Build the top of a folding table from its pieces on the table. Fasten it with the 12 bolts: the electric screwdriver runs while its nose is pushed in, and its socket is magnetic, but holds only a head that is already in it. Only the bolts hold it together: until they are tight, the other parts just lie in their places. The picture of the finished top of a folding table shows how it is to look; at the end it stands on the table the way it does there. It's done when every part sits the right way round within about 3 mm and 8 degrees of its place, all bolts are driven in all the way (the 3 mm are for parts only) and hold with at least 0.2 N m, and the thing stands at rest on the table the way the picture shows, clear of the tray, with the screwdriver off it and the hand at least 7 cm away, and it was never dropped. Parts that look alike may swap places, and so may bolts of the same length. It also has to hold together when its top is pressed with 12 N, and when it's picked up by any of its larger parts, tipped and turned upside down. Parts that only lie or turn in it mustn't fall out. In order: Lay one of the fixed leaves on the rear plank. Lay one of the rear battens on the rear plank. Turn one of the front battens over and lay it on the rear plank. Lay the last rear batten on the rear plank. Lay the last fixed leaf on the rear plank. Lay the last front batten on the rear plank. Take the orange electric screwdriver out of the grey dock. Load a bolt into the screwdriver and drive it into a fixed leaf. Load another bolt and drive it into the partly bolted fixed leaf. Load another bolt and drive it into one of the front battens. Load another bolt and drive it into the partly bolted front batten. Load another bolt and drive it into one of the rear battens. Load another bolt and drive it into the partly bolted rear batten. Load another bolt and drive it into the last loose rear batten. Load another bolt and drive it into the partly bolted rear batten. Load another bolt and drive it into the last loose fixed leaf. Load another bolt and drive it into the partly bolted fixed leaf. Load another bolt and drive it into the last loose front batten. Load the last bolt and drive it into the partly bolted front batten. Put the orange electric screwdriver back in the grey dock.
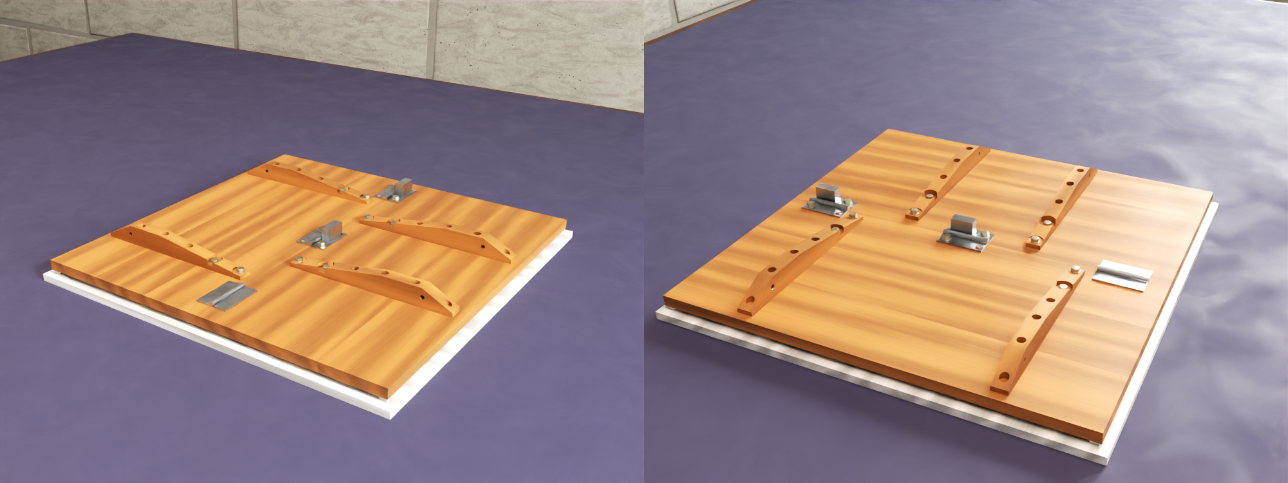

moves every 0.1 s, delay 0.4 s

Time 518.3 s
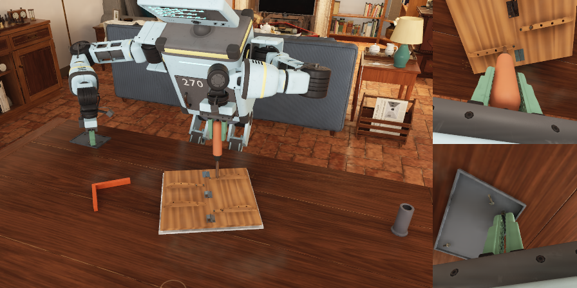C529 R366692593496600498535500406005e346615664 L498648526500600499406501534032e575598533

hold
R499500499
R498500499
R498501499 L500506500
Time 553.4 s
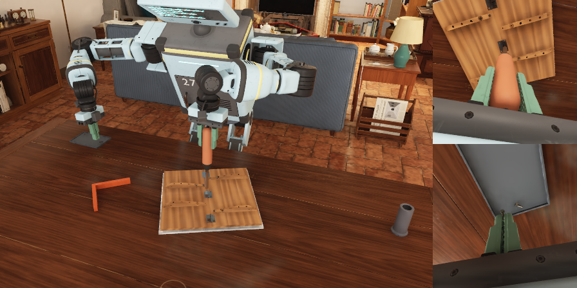C529 R375685590512599491535504594002e346613668 L488640504496600501410496544032e562596530

R524496486485461499500e499502489 L476493521501517509500
R523496485484462499500 L475494521501517509500e492502499
R524497484482461500500e500505488 L475494521501517509500
R524498484481462500500 L475493521500516510500
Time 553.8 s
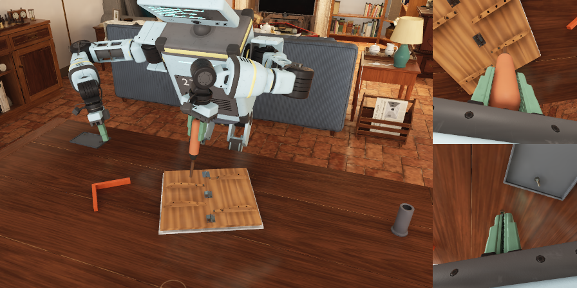C529 R385683585523596485482519597002e346614664 L479637512487599507423485562032e560597529

R524499484480463501500 L476497521499516510500
R522497483479463502500 L475494520499516510500e490503499
R522499483478464503500 L475496521499516510500
R522499481476465503500 L475496521498516510500
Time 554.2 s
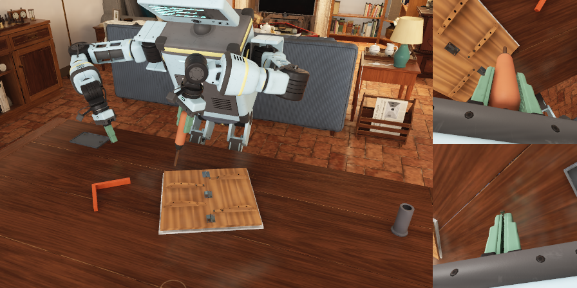C529 R396681578534592479433539563002e346615659 L469634521476596513445475579032e556598529

R523498480475465503500 L477497521498515510500
R523498480475466504500 L479499519498513510500
R524498479474467505500 L481502515498509508500
R523498478473469505500e505510481 L485506512499506505500
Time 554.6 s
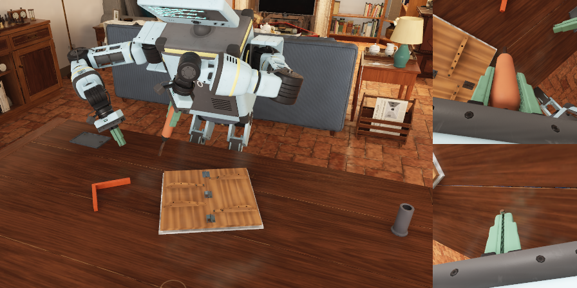C529 R407681570546584472412547495002e347621652 L456633532464591519473470592032e549602528

R521497480475473504500 L490509508500503503500
R518497483478477504500 L493509505500501501500
R513499489484484503500 L496507502
R507500494491491502500 L498503501
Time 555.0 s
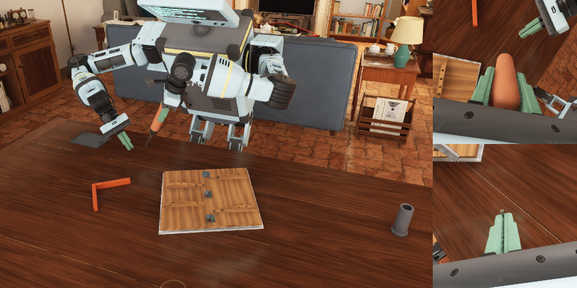C529 R416680562555577468424531443002e348625645 L448633539457587523492471595032e546605528

R503499497496496501500
hold
L500499500
hold
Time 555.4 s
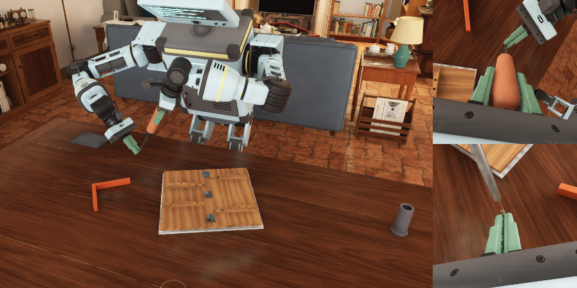C529 R424679554563569464449502414002e350630639 L445637542456587524495471596032e543608528

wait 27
L499501500
L498503501
L498503501
L498503502
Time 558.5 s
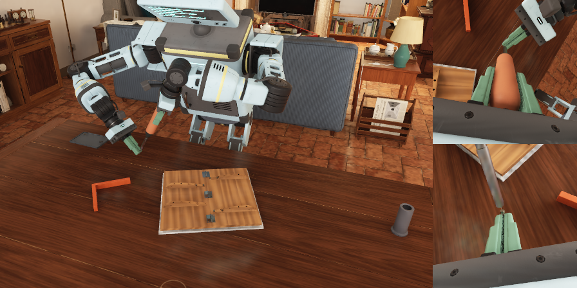C529 R424679554563569464450500413002e350630639 L444638542456587524495471596032e543608528

L498502501
L499501501
L500500500503494499500
L500500500506487497500
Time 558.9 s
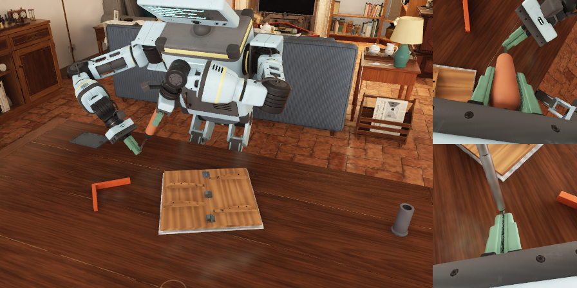C529 R424679554563569464450500413002e350630639 L444639542456587524495471596032e543608528

R500499500 L500499500508484496500
L500499500508484496500
L500499500508484496500
L500500500508484496500
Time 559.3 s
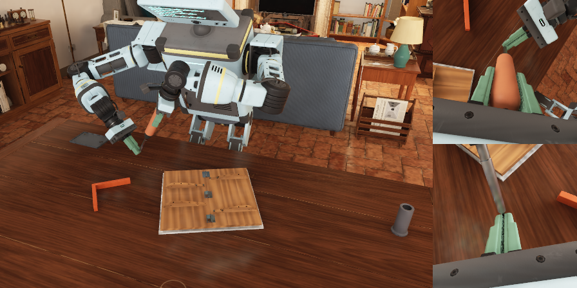C529 R424679554563569464450500413002e350630639 L443640543456587524486467593032e542608528

L500500500508484496500
L500499500507485496500
L500499500507485496500e500493500
L500499500507484496500
